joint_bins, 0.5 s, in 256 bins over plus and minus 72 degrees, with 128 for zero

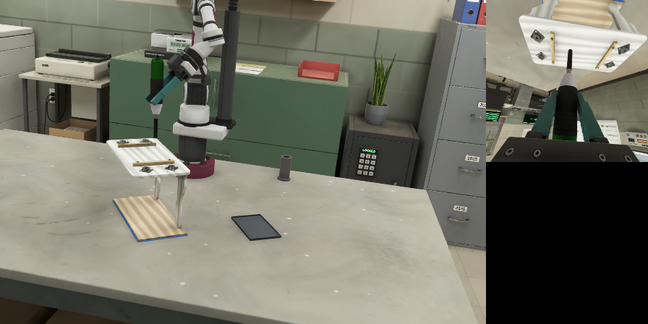R joints -22 1 112 -70 72 75, 396 -16 342, 47 -54 -70, 76 65 1, 35. Camera 1778 473 669, -94 -15 -32, -19 98 9

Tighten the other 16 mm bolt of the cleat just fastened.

130 116 145 128 122 133 81
